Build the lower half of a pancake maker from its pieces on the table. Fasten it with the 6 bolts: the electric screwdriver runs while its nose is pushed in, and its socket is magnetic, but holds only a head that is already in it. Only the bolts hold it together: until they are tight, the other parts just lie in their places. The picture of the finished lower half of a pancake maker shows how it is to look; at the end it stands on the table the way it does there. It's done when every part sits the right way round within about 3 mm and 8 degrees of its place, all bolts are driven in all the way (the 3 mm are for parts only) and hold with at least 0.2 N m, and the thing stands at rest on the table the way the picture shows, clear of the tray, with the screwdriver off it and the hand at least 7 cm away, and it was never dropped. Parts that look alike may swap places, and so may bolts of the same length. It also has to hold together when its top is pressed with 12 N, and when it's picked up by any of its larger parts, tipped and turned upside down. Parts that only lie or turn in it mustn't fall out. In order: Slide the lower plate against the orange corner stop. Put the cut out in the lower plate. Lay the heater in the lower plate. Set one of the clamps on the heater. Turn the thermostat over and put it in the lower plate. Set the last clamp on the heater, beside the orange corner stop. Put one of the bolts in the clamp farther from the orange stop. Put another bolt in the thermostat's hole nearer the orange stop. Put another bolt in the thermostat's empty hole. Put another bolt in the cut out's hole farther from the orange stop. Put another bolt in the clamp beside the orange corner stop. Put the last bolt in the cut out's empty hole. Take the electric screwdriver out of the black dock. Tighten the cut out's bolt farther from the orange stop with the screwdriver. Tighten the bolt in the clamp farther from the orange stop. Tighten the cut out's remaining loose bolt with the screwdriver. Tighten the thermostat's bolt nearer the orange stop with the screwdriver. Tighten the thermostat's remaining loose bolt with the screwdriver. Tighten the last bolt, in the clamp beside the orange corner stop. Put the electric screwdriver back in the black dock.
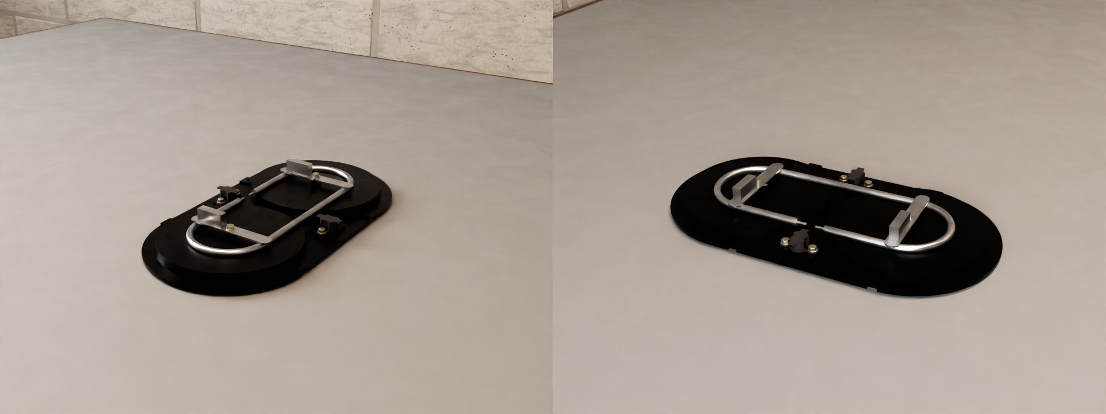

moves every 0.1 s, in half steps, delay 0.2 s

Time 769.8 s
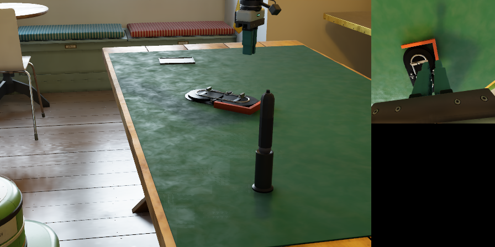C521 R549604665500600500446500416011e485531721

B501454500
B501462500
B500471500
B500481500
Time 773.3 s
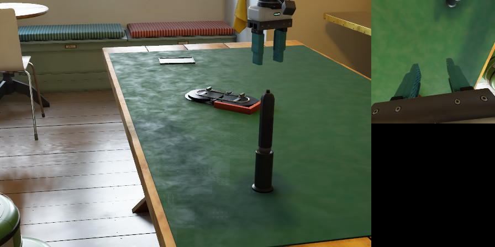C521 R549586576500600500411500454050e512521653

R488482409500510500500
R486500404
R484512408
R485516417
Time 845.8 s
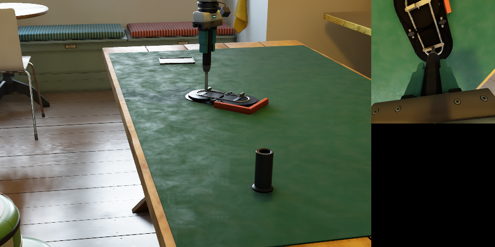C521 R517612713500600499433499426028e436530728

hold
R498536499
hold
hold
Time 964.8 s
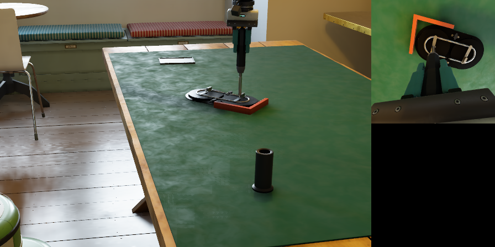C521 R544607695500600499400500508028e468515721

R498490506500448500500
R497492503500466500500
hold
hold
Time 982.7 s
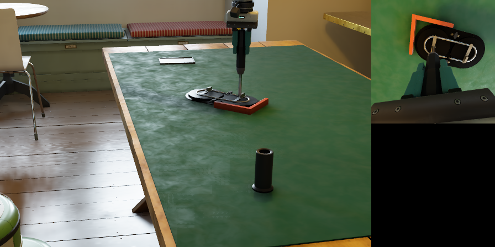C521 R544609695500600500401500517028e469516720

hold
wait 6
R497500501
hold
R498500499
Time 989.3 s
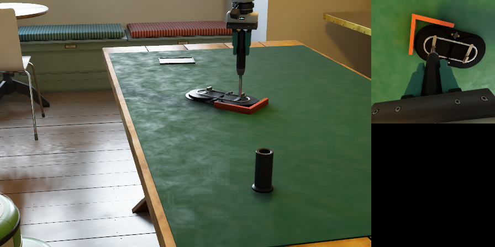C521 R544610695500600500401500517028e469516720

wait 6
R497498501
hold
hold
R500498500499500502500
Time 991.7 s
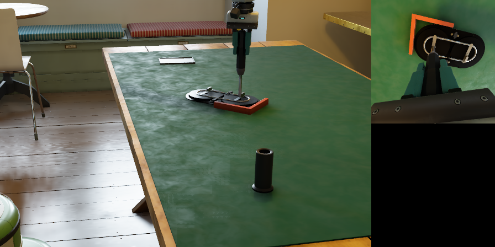C521 R544610695500600500401500517028e469516720

hold
hold
hold
hold
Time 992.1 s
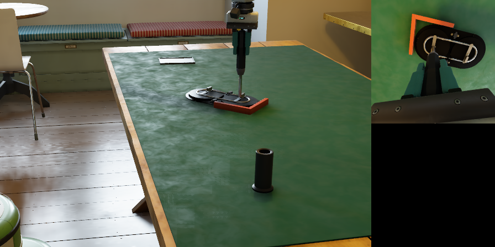C521 R544610695500600499402500517028e469516720

hold
hold
hold
hold
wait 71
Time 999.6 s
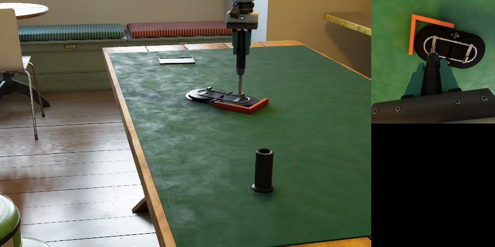C521 R544610695500600499401500517028e469516720

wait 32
R500502500
R500504500499500502500
R500506500
R500508500
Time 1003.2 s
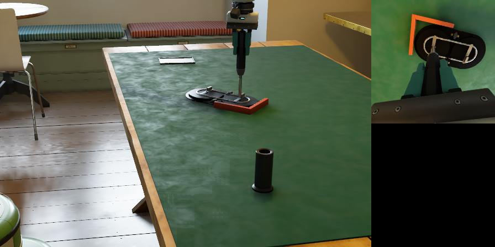C521 R544610696500600499401500517028e469516720

hold
R499506497
hold
hold
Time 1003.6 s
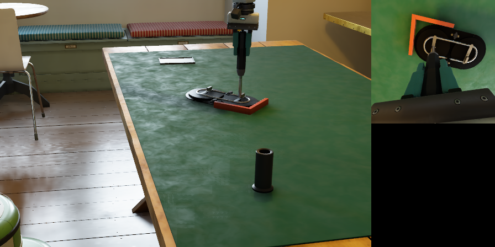C521 R544610696499600499401499517028e470516719

hold
hold
hold
hold
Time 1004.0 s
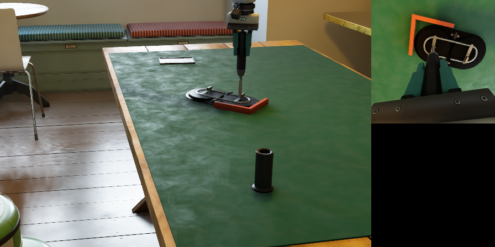C521 R544611695499600499401499517028e470516719

R498506499
R498510499
R498516499
R498520499
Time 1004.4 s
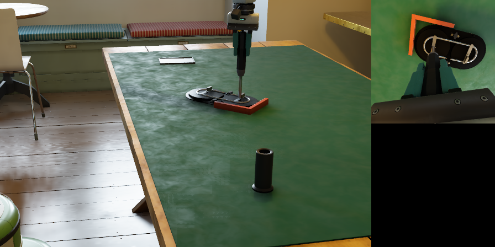C521 R544611696499600499401499517028e470516719

R499522497
R498524499
R496528499
R496530499
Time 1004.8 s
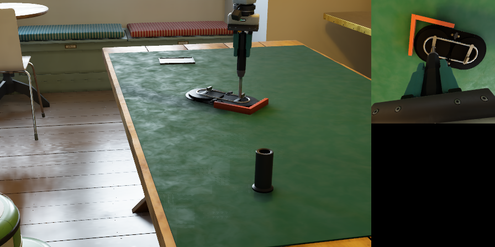C521 R545611695498600499402498517028e471517719

R496532499
hold
R494532500
R494534500
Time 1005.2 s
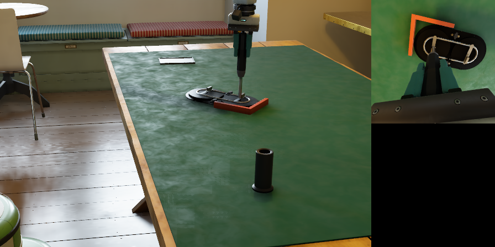C521 R545612696498600499402498517028e471517719

hold
hold
R496534499501500498500
hold
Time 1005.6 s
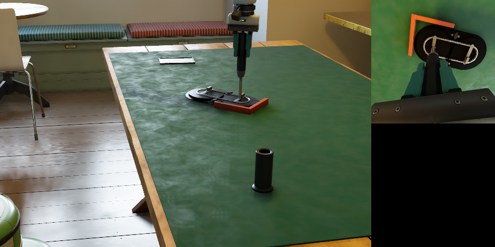C521 R545612696499600499402499517028e471517719

hold
R494534498
R494536498
hold
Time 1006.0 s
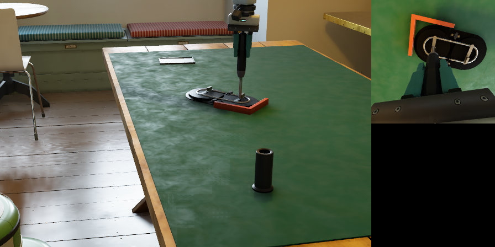C521 R545612696498600499402499517028e471517719

hold
hold
hold
hold
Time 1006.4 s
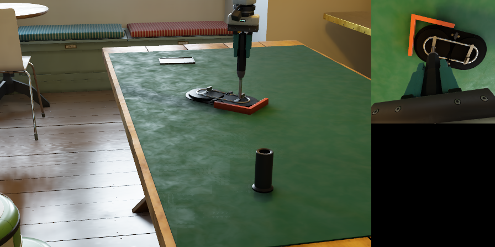C521 R545612696499600499402499517028e471517719

hold
hold
hold
hold
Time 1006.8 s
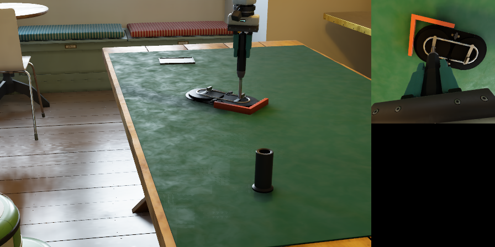C521 R545612695499600499402499517028e471517719

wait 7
R496534500
R496530500
R494526498
R493520495504500495500
R489512489507500492500
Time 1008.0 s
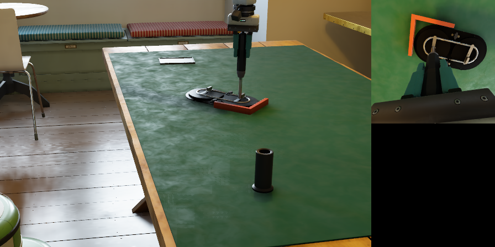C521 R544612696499600499402499517028e471517719

R484508481515500489500
R479506470524500483500
R472510461532500478500
R469512458535500477500
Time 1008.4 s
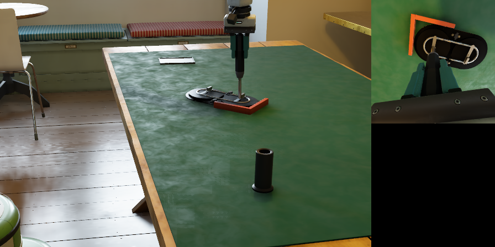C521 R542612691507599511402505518028e468517720

R474510462530500479500
R481504471520500486500
R491490484
R500474494495494502500e499494502
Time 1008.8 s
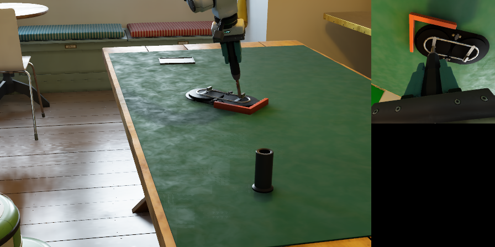C521 R537613685521593531403515520028e469520719

R515460499486484509500
R526454495475474514500
R532452489469462514500
R530454484467452513500
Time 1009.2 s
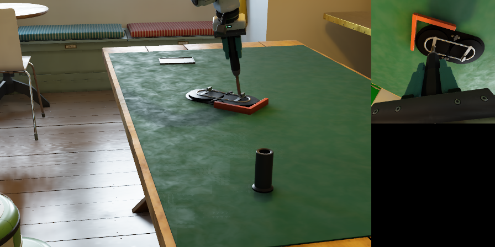C521 R538608683515595527401512512028e469519719

R522460470468452511500
R515466456472458506500
R507474438481472504500
R503478422489482502500
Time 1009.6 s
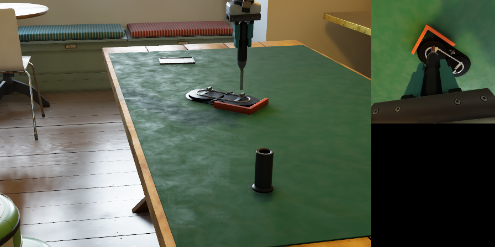C521 R544598677501600504403502474028e472517718

R501482404
R501484393e542512463
R500486389
R498488390
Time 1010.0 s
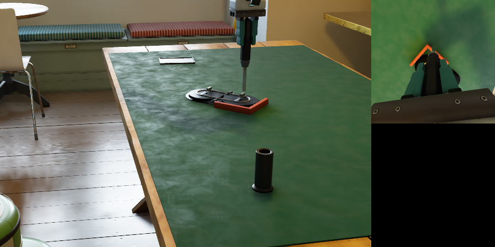C521 R545595659500600499406499467028e479519712

R498490390
R499490388
R500486390
R498484394
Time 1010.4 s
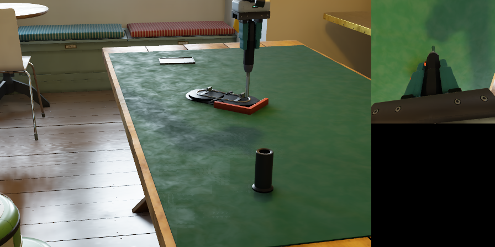C521 R545593638500600499406500467028e487520704

R498486394
R499488392e544508427
R501486393
R500484395
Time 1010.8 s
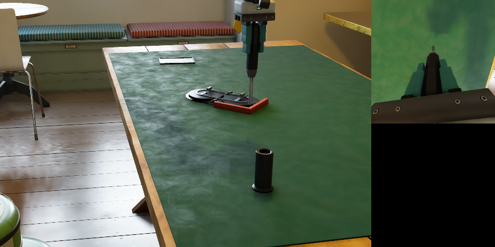C521 R545591616500600499406500467028e498520691

R502482396
R500484395
R498484394
R496484393
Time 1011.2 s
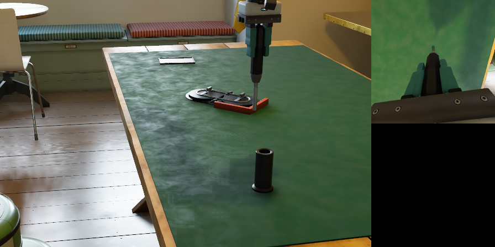C521 R545587591500600499406499467028e509520669

R497484392
R500486390
R498488394
R497490398
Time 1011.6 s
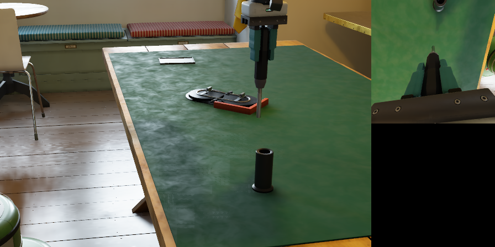C521 R545585572500600499406499467028e512519654

R496498404e494502405
R498506411
R499512426
R498514444
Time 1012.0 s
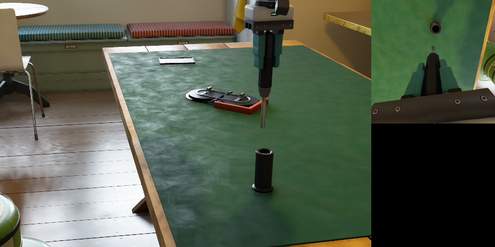C521 R545585551500600499406499467028e513518633

R499514463
R499508476
R498502489
hold
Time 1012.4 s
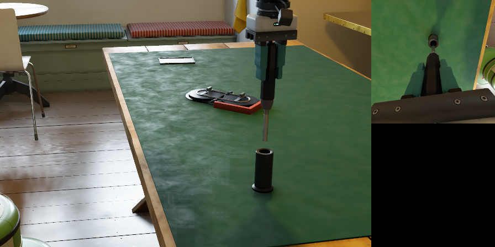C521 R545588540500600499406500467028e511519619

hold
hold
hold
R500498500
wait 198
R500500500
R500508500
R498518499
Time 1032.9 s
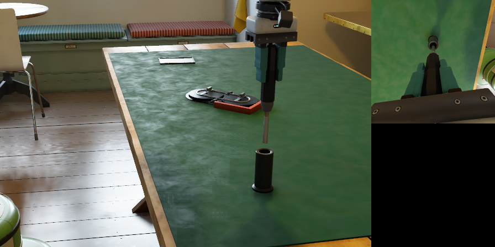C521 R545588539500600499406500467028e510519617

R498528499
R498538499
R497544501
R497552501
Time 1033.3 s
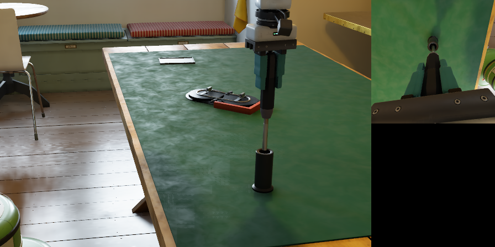C521 R545593539500600499406500467028e509521617

R499558502
R500562500
R500554500
R499542502
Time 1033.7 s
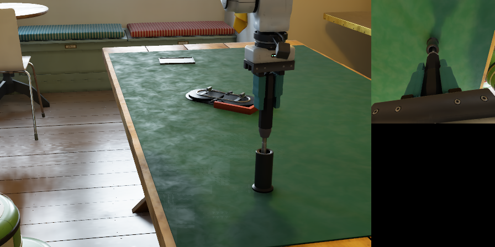C521 R544605539500600499406499467028e507526615

R500526500
R500514500
R500506500
R499504502
